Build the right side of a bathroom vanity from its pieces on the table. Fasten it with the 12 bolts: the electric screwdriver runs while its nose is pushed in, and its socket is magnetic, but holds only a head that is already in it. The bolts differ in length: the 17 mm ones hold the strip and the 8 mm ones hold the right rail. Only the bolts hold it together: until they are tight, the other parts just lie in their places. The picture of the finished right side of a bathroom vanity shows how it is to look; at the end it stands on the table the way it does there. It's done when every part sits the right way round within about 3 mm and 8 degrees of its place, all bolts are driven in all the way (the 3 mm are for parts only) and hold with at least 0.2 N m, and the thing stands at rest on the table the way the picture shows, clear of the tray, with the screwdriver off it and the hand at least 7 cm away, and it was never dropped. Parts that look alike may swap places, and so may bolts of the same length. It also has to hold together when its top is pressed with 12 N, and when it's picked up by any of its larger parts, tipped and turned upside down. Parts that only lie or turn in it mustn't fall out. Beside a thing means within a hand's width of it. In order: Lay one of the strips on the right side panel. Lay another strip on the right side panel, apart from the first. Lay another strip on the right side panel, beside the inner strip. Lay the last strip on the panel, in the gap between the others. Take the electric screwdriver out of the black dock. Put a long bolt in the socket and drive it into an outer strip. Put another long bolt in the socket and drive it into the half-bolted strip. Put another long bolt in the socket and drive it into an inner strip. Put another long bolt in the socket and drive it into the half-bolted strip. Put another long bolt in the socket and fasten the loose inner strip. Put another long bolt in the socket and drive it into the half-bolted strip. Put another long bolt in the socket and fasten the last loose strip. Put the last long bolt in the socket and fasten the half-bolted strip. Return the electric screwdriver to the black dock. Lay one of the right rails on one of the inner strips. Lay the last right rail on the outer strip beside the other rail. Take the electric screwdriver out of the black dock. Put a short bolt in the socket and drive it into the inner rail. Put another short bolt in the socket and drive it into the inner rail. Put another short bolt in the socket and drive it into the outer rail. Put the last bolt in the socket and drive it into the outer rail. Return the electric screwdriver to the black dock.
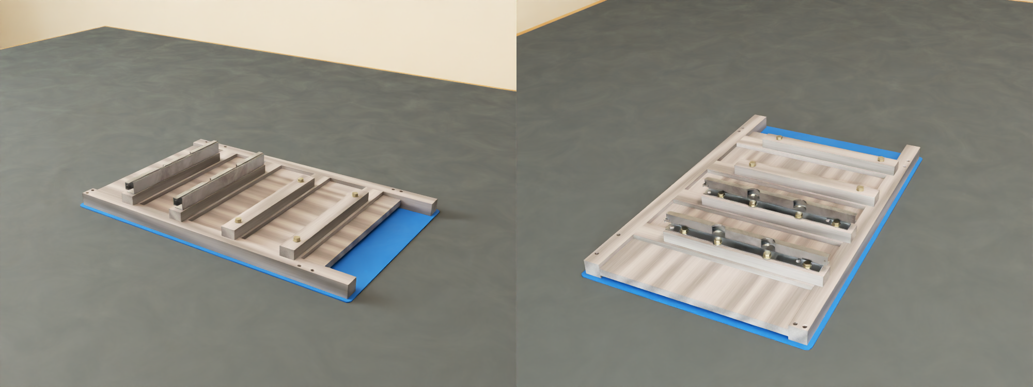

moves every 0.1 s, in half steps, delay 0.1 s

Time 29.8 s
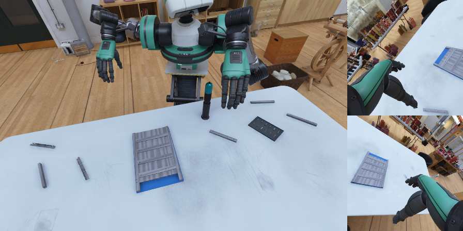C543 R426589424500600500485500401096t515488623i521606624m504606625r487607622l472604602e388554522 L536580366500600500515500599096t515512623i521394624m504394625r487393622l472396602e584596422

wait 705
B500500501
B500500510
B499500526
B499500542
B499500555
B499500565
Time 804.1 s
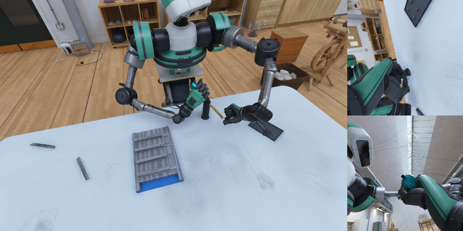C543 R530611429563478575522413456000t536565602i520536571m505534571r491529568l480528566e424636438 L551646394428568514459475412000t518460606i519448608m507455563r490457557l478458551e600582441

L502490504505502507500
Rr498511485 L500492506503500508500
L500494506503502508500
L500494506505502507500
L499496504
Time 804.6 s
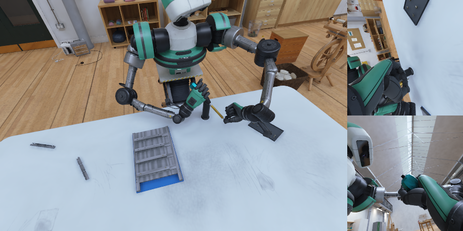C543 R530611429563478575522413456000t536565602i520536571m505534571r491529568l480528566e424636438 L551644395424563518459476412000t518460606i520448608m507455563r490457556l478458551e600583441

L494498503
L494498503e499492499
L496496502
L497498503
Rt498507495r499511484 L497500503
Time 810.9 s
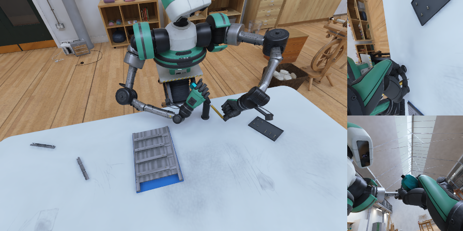C543 R530611429563478575522413456000t536566601i520536571m506534571r491529568l480528567e424636438 L550644395433574489472462412000t517460606i519448608m507455563r490457556l478458551e609574448

L497500500511510485500
Rr499511484 L500500500501502490500
L503500500495500493500
L503500500496500496500
L503500500
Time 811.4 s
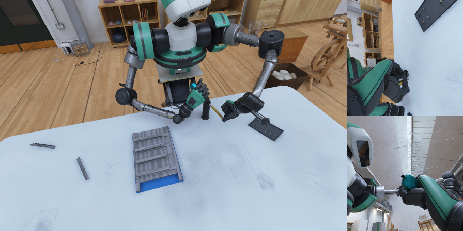C543 R530611429563478575522413456000t536565602i520536571m506534571r491529568l479528567e424636438 L551644395443582504459476412000t517460606i519448608m507455563r490457556l478458551e602574442

L503502500t502493496
hold
hold
hold
L500498500
Rm499511485l499511480
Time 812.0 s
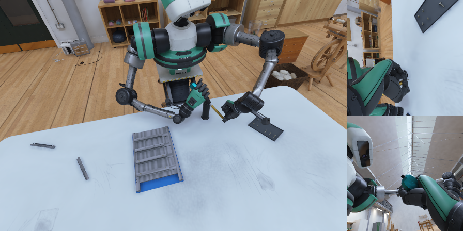C543 R530611428563478575522413456000t536565602i520536571m506534571r491529568l479528567e424636438 L551644395444583503459476412000t517460606i519448608m507455563r490457556l478458551e602573442

hold
hold
Rt497506497m500511485
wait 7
Rt498506496
hold
hold
Rl498511481
hold
hold
hold
Rl499511481
hold
Rt497506496
hold
hold
hold
Lt502493497
hold
Rt498506497
hold
Rm500511485 Li501506496
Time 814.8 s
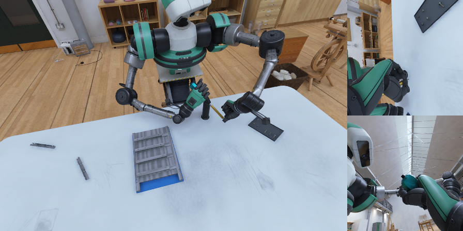C543 R530611428563478575522413456000t536565602i520536571m505534571r491529568l480528566e424636438 L551644395444583503459476412000t518460607i519448608m507455563r490457556l478458551e602573442

hold
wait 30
Lt501494496
hold
Rl498511481
hold
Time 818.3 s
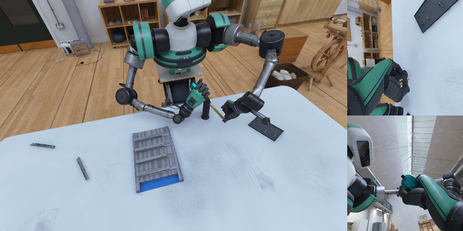C543 R530611428563478575522413456000t536565602i520536571m505534571r491529568l480528566e424636438 L551644395444583503459476412000t518460606i519448608m507455563r490457556l478458551e602573442

hold
hold
Rr499511485
hold
Rl499511481
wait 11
Rr498511484
Rt498506496
hold
hold
R496494504 L507504498500498500500t501495497i501505496
R489488509 L521512492500496500500t501496498i501504497e500500500
R478482512 L539518493501488496500
R468476514 L552518502507478490500t500497498m500500501
R455474510 L563514512509472484500i500503498m500500502r500501501l500501501
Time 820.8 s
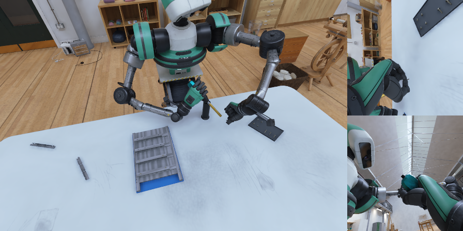C543 R527609430563478575522413456000t536565602i520536571m506534571r491529568l480528566e421635439 L557647394445584501464477410000t518460606i519448608m507455563r490457556l478458551e603574443

R445472503 L564510516511470483500r500501502
R439474498 L566506517512468481500t500497499m500500502l501501502
R438476497 L566506517512468481500t500498499m500501502r500500502
R438478497 L566506517511468483500
R439476495 L567508516511468483500m500500502l500500501
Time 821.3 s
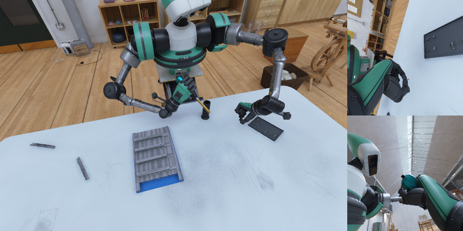C543 R512602430563478574522413456000t536565602i520536571m506534571r491529568l480528566e408629442 L575650397460591496488491401000t518460606i519448608m507456566r490458559l479459553e609574448

R438476494 L567510516512468481500i500502499
R436476495 L567510516512468481500r500501501e510498512
R439478495r499511484 L567508516511468483500
R449480496 L568506514511468483500
R462484497 L568510514512470484500
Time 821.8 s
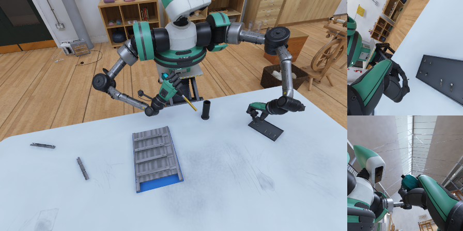C543 R496597429563479574522413456000t536565602i520536571m506534571r491529568l480528566e395618446 L593652401476597496517500401000t518460606i519448608m507456567r490459560l479459554e613574453

R472486498 L568512512511468483500l500500501
R483490501 L568512512511468483500
L567512513512470481500
Rt497505497 L554524512509476484500
L531544507505484491500
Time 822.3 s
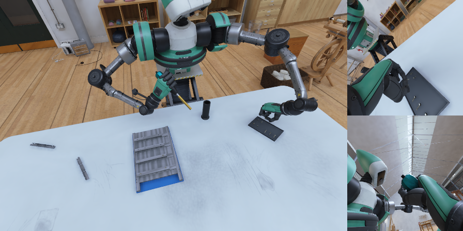C543 R491595429563478575522413456000t536565602i520536571m506534571r491529568l480528566e391613448 L611656405491600502544506410000t518460606i519448608m507456567r490459560l478459555e614577454

L514550502501492496500
L506540500500498497500
L500526500
R499498501 L497518500m500500501
L499512499
